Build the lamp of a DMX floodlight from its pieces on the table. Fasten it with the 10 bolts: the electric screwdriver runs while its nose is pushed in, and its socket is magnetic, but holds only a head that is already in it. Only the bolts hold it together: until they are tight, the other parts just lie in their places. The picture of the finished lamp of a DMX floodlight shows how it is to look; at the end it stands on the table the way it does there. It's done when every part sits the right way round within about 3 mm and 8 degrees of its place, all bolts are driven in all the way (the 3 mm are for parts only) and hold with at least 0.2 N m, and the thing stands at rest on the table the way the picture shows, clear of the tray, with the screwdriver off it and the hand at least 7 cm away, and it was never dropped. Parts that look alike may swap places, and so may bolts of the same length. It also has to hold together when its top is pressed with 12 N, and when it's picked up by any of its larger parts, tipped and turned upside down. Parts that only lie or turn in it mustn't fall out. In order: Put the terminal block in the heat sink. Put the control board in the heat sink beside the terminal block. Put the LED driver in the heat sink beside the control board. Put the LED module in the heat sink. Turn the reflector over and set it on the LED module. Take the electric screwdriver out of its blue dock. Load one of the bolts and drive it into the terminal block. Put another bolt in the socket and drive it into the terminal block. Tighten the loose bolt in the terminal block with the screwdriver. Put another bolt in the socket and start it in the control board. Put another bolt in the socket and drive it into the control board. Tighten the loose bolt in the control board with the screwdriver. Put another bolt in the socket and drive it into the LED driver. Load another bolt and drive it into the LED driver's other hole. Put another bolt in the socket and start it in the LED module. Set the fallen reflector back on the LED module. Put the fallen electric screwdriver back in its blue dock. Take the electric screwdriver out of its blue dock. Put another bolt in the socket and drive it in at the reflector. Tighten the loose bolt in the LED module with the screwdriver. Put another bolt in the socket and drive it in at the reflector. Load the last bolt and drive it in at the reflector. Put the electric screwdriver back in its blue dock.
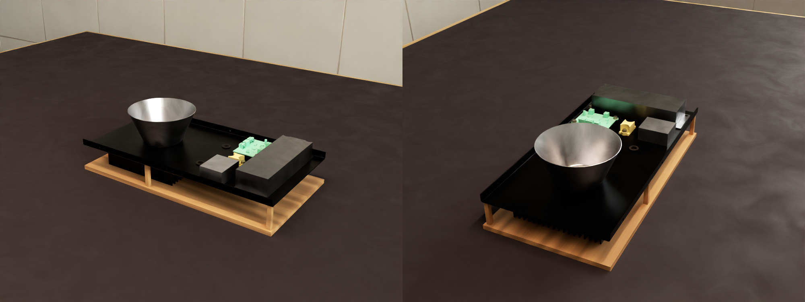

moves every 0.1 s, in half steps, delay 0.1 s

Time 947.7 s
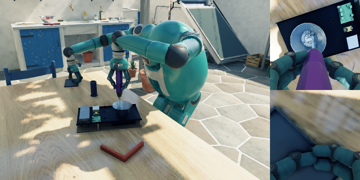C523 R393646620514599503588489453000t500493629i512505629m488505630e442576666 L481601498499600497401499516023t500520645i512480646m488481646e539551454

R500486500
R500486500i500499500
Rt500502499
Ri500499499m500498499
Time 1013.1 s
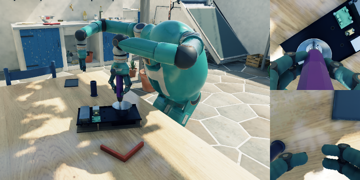C523 R414614597500600500467500594020t500481629i512518631m488518631e440548666 L482603489497600497409499541022t500520645i512481645m488481645e547551451

hold
Le496546499
L502510501
hold
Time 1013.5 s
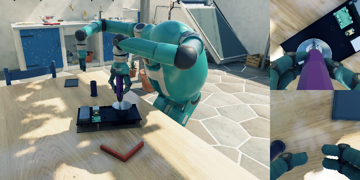C523 R414614597500600500467500594020t500481629i512518631m488518631e439548666 L482603489497600497409499541022t500520645i512481645m488482645e547554451

hold
hold
L501510498
hold
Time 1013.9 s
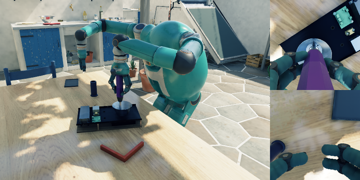C523 R414614597500600500467500594020t500481629i512518631m488518631e439548666 L482604489497600497409499541022t500520645i512481645m488482645e546556451

L501510498m500511497
L502510501
L502510501
hold
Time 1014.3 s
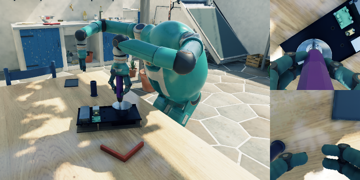C523 R414614597500600500467500594020t500481629i512518631m488518631e439548666 L482604489497600497409499541022t500520645i512481645m488481645e546556451

L501512498
Li500512496
Lt500484494
hold
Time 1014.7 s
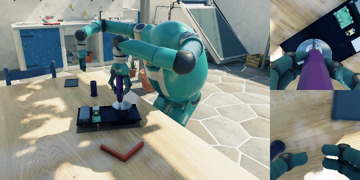C523 R414614597500600500467500594020t500481629i512518631m488518631e439548666 L482604489497600497409499541022t500520645i512481645m488481645e546556451

Li500514496
hold
Lm500512496
L502510501t500483493i500513496
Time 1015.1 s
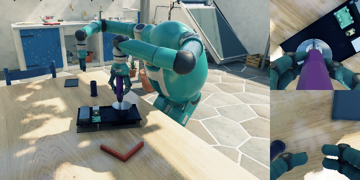C523 R414614597500600500467500594020t500481629i512518631m488518631e439548666 L482604489498600497409499541023t500520645i512480645m488481645e546556451

hold
L500512500
hold
hold
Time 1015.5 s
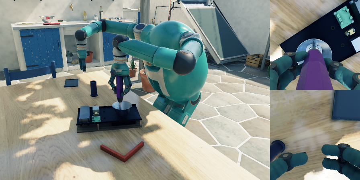C523 R414614597500600500467500594020t500481629i512518631m488518631e439548666 L482604489497600497409499541022t500520645i512480645m488481645e546556451

L503510499
hold
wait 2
Le498534503
hold
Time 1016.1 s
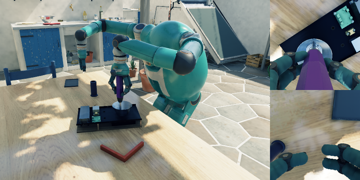C523 R414614597500600500467500594020t500481629i512518631m488518631e439548666 L482604489497600497409499541022t500520645i512480645m488481645e546556451

hold
hold
hold
hold
Li500514495
hold
hold
hold
hold
hold
hold
Lt500482493
hold
hold
hold
hold
Lt500483493i500514496
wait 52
Lt500482493
hold
R497500498500494500500 L500502500
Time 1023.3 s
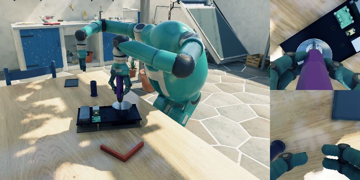C523 R414614597500600500467500594020t500481629i512518631m488518631e439548666 L482604489498600497409499541022t500520645i512480645m488481645e546560451

R495500497500486500500 L500492500m500511497
R490500493500474500500 L500482500e501480498
R485500490500464500500 L502470501t500483493e501462498
R482500488500454500500 L500444500m500512496
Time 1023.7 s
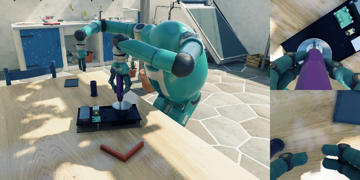C523 R412614596500600500457500590020t500481629i512518631m488518631e439549666 L482603489498600497409500541023t500520645i512480646m488481646e546558451

R480502487500446500500 L499430502t500484494i500514495e496450502
R478500486500442500500 L489428517t500485494e482442510
R478500486500442500500e491500480 L479436536m500511496e466442519
R479502489500444500500 L465462561i500513495e445456529
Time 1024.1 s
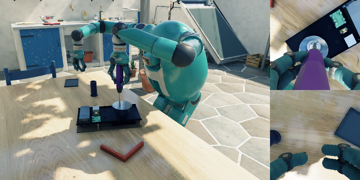C523 R409614594500600500431500572020t500481629i512518631m488518631e437550662 L482591489498600497409499541023t500520645i512479646m488480646e544548452

R477502487500444500500 L455484580
R477504487500442500500 L451498590500500500500
R475498486500442500500 L448496590
R478500486500444500500 L448498590
